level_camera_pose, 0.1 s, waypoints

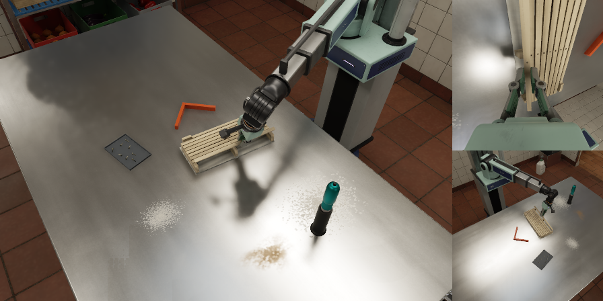R 56 914 853, -17 93 32, -45 -36 82, 11. Base. Camera 987, 0 75 66, 100 0 0
R514729463483593532455464582011 B500500500

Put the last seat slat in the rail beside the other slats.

R514729463484593532456464582008 B500501500
